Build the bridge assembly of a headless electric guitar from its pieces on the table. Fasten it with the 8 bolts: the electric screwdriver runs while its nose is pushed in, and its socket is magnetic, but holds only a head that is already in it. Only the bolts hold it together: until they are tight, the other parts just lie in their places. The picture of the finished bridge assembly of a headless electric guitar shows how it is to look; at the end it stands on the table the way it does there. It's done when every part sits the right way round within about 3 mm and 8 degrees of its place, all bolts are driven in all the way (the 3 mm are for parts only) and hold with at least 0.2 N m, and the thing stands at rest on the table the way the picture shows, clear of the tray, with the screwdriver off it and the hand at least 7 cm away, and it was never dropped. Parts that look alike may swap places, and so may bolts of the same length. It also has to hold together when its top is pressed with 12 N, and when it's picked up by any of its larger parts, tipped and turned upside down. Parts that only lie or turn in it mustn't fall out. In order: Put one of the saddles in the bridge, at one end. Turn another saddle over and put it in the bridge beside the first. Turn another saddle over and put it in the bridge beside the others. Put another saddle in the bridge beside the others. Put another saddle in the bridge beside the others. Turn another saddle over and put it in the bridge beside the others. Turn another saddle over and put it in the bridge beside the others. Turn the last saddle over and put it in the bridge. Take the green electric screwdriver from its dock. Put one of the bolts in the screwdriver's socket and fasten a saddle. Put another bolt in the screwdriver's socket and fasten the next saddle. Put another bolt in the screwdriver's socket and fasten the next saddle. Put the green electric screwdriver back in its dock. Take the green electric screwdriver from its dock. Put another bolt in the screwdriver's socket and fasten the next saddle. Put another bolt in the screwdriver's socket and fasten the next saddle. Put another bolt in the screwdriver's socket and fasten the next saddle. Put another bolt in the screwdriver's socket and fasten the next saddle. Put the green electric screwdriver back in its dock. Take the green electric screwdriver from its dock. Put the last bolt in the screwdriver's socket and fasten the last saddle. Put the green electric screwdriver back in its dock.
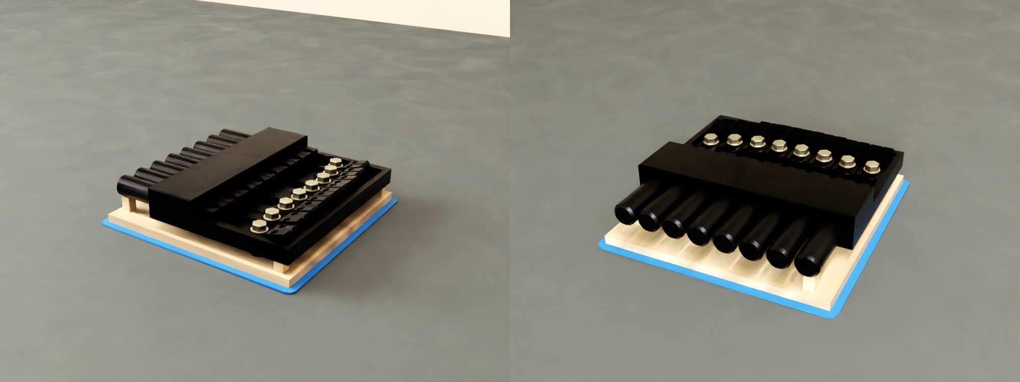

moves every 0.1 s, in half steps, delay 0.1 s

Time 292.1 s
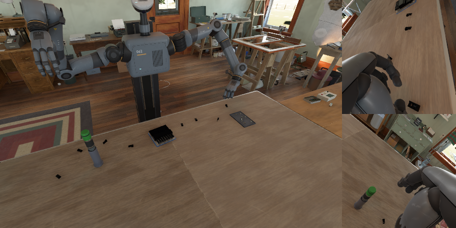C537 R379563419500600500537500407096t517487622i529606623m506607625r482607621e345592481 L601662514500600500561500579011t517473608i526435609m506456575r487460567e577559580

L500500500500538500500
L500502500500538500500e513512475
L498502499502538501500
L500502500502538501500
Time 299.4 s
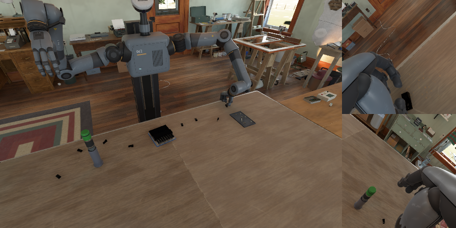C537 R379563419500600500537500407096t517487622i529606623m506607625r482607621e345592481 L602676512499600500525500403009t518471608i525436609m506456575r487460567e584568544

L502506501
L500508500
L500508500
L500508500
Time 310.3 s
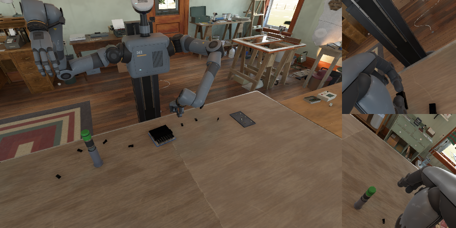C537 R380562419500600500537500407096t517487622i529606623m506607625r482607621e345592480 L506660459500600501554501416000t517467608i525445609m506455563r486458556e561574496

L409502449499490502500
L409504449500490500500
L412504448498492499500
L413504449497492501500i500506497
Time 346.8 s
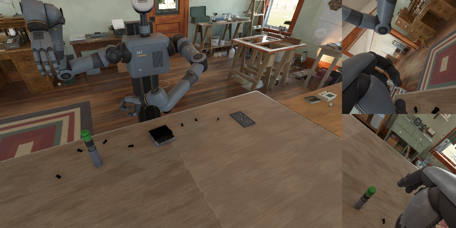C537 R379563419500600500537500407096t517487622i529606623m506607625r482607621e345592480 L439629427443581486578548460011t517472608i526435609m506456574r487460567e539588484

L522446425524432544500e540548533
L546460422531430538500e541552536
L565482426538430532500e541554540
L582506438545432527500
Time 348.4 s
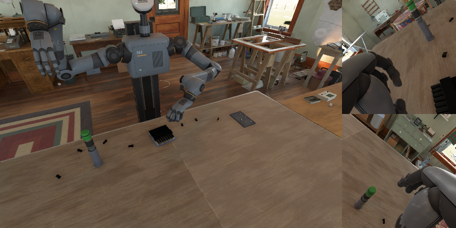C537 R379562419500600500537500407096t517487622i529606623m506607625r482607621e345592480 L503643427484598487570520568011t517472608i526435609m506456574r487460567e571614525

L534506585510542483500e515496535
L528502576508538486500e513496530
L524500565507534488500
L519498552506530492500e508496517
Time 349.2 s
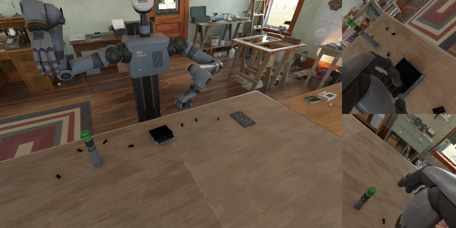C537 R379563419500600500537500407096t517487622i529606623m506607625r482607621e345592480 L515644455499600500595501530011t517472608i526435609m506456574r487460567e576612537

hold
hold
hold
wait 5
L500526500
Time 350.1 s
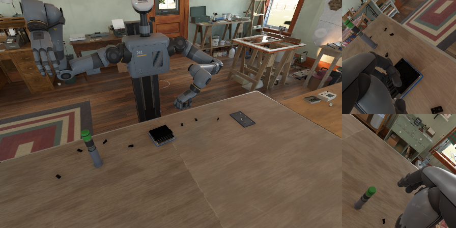C537 R379563419500600500537500407096t517487622i529606623m506607625r482607621e345592480 L516644455500600500596500530011t517472608i526435609m506456574r487460567e576612537

L502564501
L500586500
L498588499
L499586497
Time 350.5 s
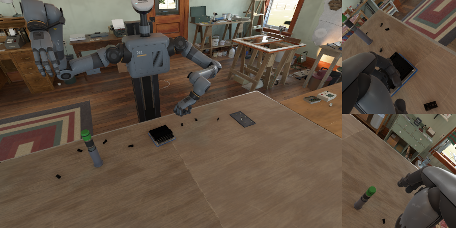C537 R380562419500600500537500407096t517487622i529606623m506607625r482607621e345592480 L516657455500600501596500530011t517472608i526435609m506456574r487460567e574616539

L499584497
L498560499
L498526499
hold
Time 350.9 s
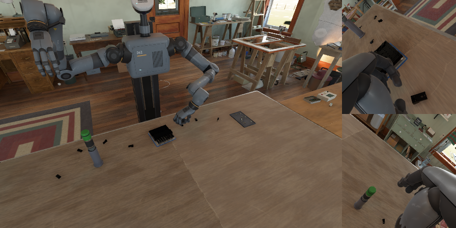C537 R379563419500600500537500407096t517487622i529606623m506607625r482607621e345592480 L515672454500600501596500530011t517472608i526435609m506456574r487460567e571622540

hold
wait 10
L502500501500502500500
hold
L500500500
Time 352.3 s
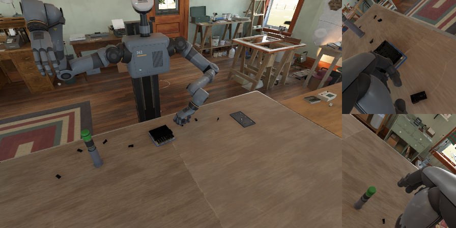C537 R379563419500600500537500407096t517487622i529606623m506607625r482607621e345592480 L515672454500600500596500529011t517472608i526435609m506456574r487460567e571622540

hold
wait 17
L500500500504500500500
L500504500514500502500
L500506500525498502500
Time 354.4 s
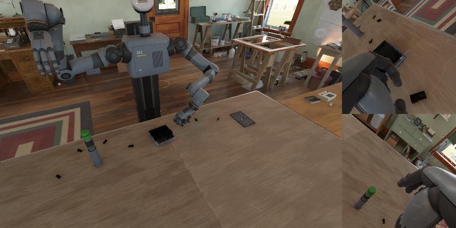C537 R379562419500600500537500407096t517487622i529606623m506607625r482607621e345592480 L515672454500600503596500529011t517472608i526435609m506456574r487460567e570622539

L499508502531498505500
L499508502531500505500
L499508502531500505500
L502508501531500503500
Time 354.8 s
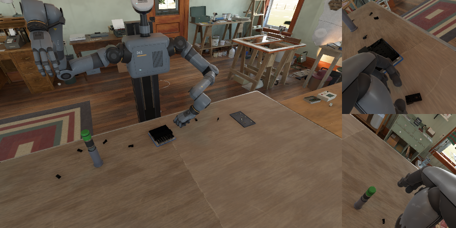C537 R379563419500600500537500407096t517487622i529606623m506607625r482607621e345592480 L515674455496597524596496529011t517472608i526435609m506456574r487460567e568622532

L502508501531500503500
L500508500529500504500
L500510500529500504500
L502510501527500503500
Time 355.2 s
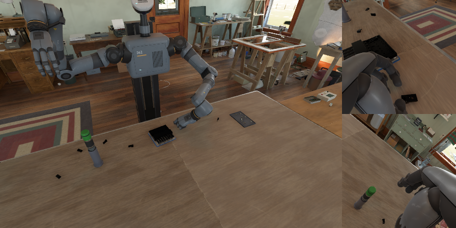C537 R379563419500600500537500407096t517487622i529606623m506607625r482607621e345592480 L515675456494589546596493528011t517472608i526435609m506456574r487460567e564621523

L500504500517500501500
L500500500504500500500
hold
hold
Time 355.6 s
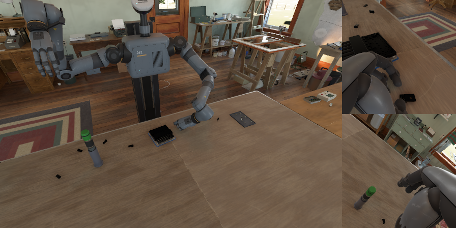C537 R379563419500600500537500407096t517487622i529606623m506607625r482607621e345592480 L515676456493584554596491527011t517472608i526435609m506456574r487460567e561621518

hold
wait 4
L500502500
L500504500
L499508502
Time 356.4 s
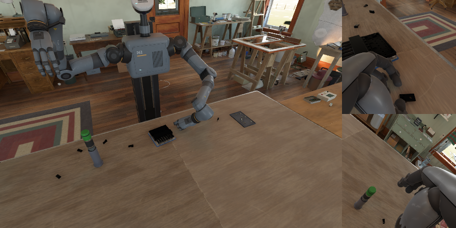C537 R379562419500600500537500407096t517487622i529606623m506607625r482607621e345592480 L515676456493584554596491527011t517472608i526435609m506456574r487460567e561621518

L499510502
L500508500
L500506500
L502504501
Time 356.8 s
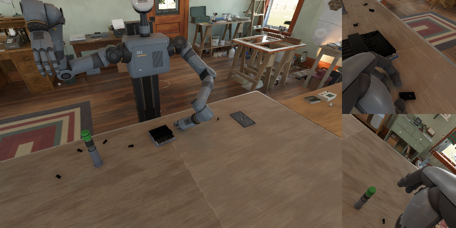C537 R379563419500600500537500407096t517487622i529606623m506607625r482607621e345592480 L515678456493584554596491527011t517472608i526435609m506456574r487460567e561622518

L502504501
L500504500
hold
L500504500
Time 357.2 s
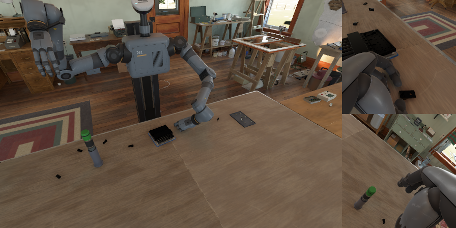C537 R379562419500600500537500407096t517487622i529606623m506607625r482607621e345592480 L515679456493584554596491527011t517472608i526435609m506456574r487460567e561622518

L500500500
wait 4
Lr500499500
hold
hold
hold
Lr500500501
hold
Lt500499500i500501500
Lt500496500i500505500
hold
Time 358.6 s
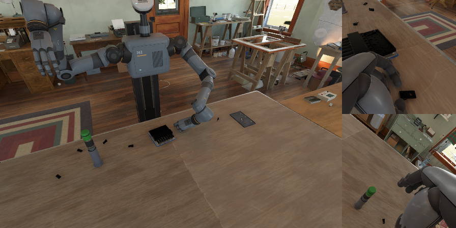C537 R379562419500600500537500407096t517487622i529606623m506607625r482607621e345592480 L515679456493584554596491527011t517472608i526435609m506456574r487460567e561622518

L502500501t500496500i500505500
Li500505500
Li500505500
Lt500498500i500505500r500500499
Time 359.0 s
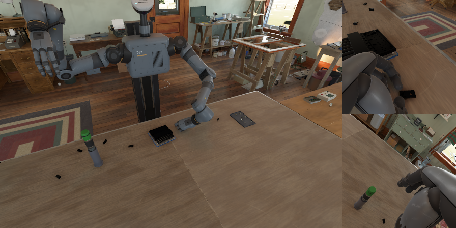C537 R379563419500600500537500407096t517487622i529606623m506607625r482607621e345592480 L516679456493584554596491527003t517468608i525441609m506456574r487459567e561622518

Lt500497500i500501500
L500500500t500499499i500501499
Lt501497498i500503498m500500498r500500498
Lm500500497r500500497
Lt501497498i500505498
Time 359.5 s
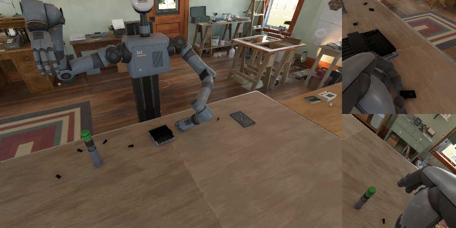C537 R379563419500600500537500407096t517487622i529606623m506607625r482607621e345592480 L516679456493584554596491527001t517467608i525443609m506456574r487459566e561622518

Lt500496499m500500497r500500497
Lm500500497r500500497
Lt500495498m500500497
Li500505497m500500497r500500497
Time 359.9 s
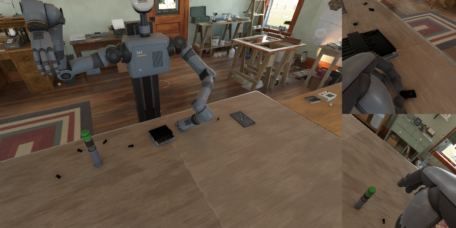C537 R379563419500600500537500407096t517487622i529606623m506607625r482607621e345592480 L516679456493584554596491527000t517467608i525444609m506456570r487459562e561622518

Lm500500497
Lm500500497r500499497
Lm500500497
Lr500499498
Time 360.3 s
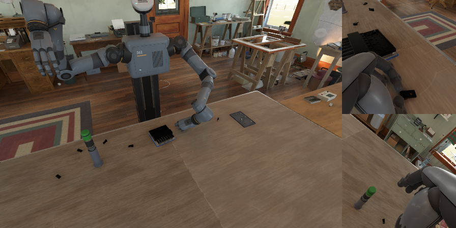C537 R379563419500600500537500407096t517487622i529606623m506607625r482607621e345592480 L516679456493584554596491527000t517467608i525444609m506456566r487459559e561622518

Lm500499498r500499498
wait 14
Lt501496498
hold
hold
hold
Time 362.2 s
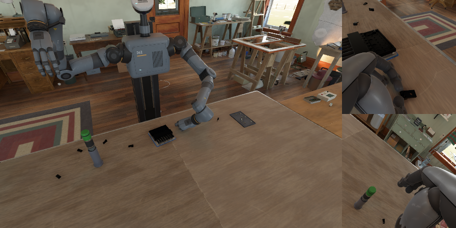C537 R379563419500600500537500407096t517487622i529606623m506607625r482607621e345592480 L516679456493584554596491527001t517467607i525444609m506455563r486457556e561622518

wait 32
Lt501496499
hold
hold
hold
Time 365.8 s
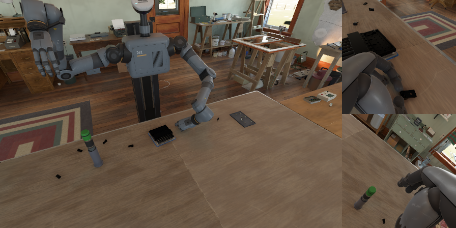C537 R379563419500600500537500407096t517487622i529606623m506607625r482607621e345592480 L516679456493584554596491527001t517467608i525444609m506455563r486457556e561622518

hold
hold
Li500505497
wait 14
L500496500
L500492500
L500486500t501495498
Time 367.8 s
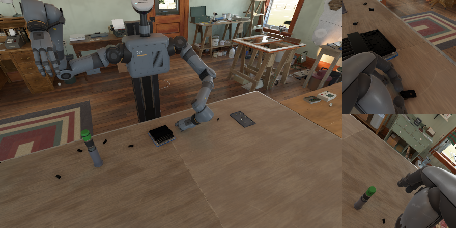C537 R379563419500600500537500407096t517487622i529606623m506607625r482607621e345592480 L516678456493584554596491527001t517467608i525444609m506455563r486457556e561622518

L500482500
L500476500
L500470500
L500474500496500500500
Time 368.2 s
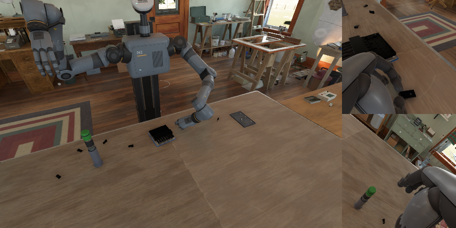C537 R379563419500600500537500407096t517487622i529606623m506607625r482607621e345592480 L516675456493584554596491527001t517468608i525445608m506455563r486457556e562621518

L500486500487502499500
L497494501477502497500
L497494503469502497500
L496494505464502497500
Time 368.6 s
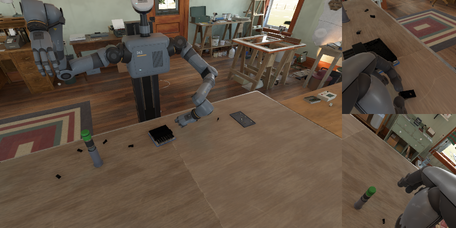C537 R379563419500600500537500407096t517487622i529606623m506607625r482607621e345592480 L515671456495589546596492527001t517468608i525445608m506455563r486457556e564620522

L496494505465504495500
L496494505465504495500
L495494502464504497500
L497496503464504497500
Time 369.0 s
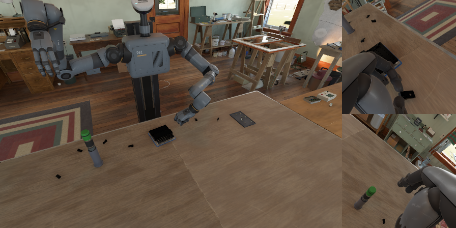C537 R379562419500600500537500407096t517487622i529606623m506607625r482607621e345592480 L515670456498598522596496526001t517468608i525445608m506455563r486457556e569621531

L496496505464502497500i500504498
L496496505464502497500
L497496503463504499500
L497496503463504499500
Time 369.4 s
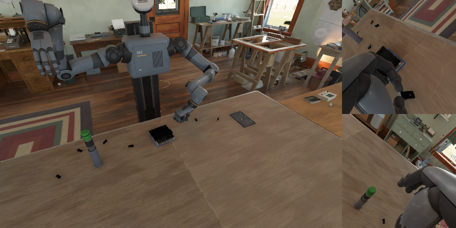C537 R379563419500600500537500407096t517487622i529606623m506607625r482607621e345592480 L514670456500600495597501524001t517468608i525445608m506455563r486457556e571622542

L497498503464504497500
L497498503464502497500
L497498503463502499500
L497498503463504499500
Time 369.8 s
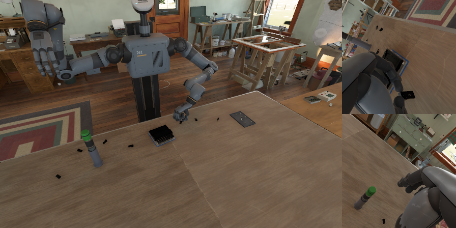C537 R379563419500600500537500407096t517487622i529606623m506607625r482607621e345592480 L513670456501595468598506521001t517468608i525445608m506455563r486457556e571623553

L497500503463504499500
L498500504463504499500
L497498503463502499500
L497498503463502499500t501494497
